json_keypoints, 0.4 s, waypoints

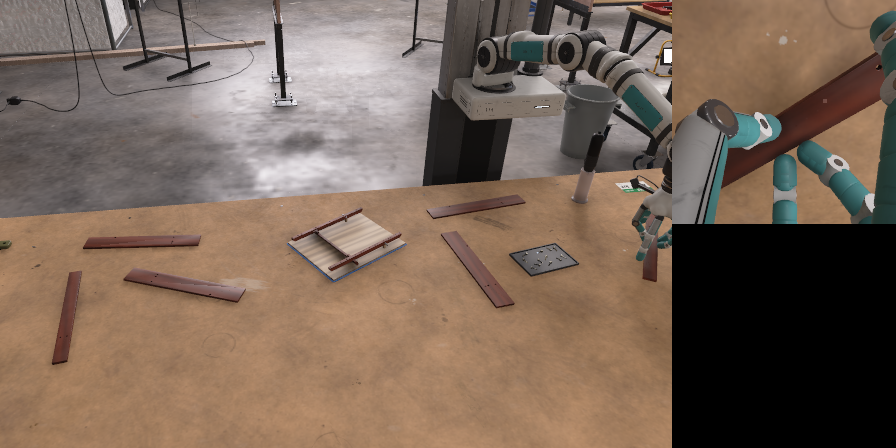R 770 172 75, 0 1 -100, 57 82 1, 20, tips 0 -17 144, 89 -29 145, 10 16 144, -10 15 144, -90 -29 145. Base. Camera 1741 -777 864, -82 11 -56, 14 99 0
{"arm": {"points": [769.8, 170.9, 194.9, 758.2, 155.9, 74.7, 781.3, 189.0, 75.2], "thumb": [0.0, -17.5, 144.3], "index": [89.2, -29.2, 144.8], "middle": [10.1, 15.5, 144.4], "ring": [-10.2, 15.4, 144.3], "little": [-89.5, -29.0, 144.7]}, "base": [0.0, 0.0, 0.000]}

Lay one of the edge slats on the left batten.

{"arm": {"points": [769.9, 172.3, 194.8, 762.4, 163.2, 74.6, 777.3, 184.4, 74.9], "thumb": [0.0, -15.4, 143.3], "index": [89.0, -29.1, 144.8], "middle": [9.3, 13.5, 143.4], "ring": [-9.4, 13.3, 143.3], "little": [-89.2, -28.9, 144.9]}, "base": [0.0, -12.8, 0.000]}
